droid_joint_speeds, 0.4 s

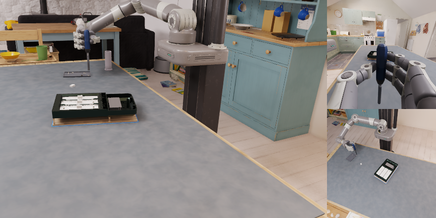R joints 83 77 53 75 -24 123 -73, 492 -252 199, 14 99 -3, 99 -14 -1, 21, tips 0 -24 175, 30 20 178, 0 20 178, -30 20 178. Torso joints 704. Base. Camera 809 1403 490, -40 -84 -37, -91 41 5

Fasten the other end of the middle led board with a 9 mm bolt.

[-0.02, 0.11, -0.02, -0.23, -0.19, 0.20, -0.12, 0.96, 0.000, 0.000, 0.000, 0.000, 0.000, 0.000, 0.000, 0.000, 0.000, 0.000, 0.000, 0.000, 0.000, 0.000, 0.000, 0.000]
